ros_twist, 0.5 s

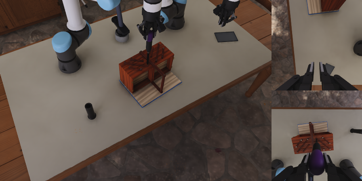R 439 -60 402, 0 0 -100, 0 -100 0, 34. L 477 392 322, 0 1 -100, -100 0 0, 14. Camera 1093 -509 1119, -48 27 -83, 49 87 0

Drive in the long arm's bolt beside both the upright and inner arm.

right_twist: {linear: {x: 0.001, y: 0.001, z: -0.008}, angular: {x: 0.00, y: 0.00, z: 0.00}}
right_gripper: {position: 0.025}
left_twist: {linear: {x: 0.000, y: 0.001, z: 0.000}, angular: {x: 0.00, y: 0.00, z: 0.00}}
left_gripper: {position: 0.014}
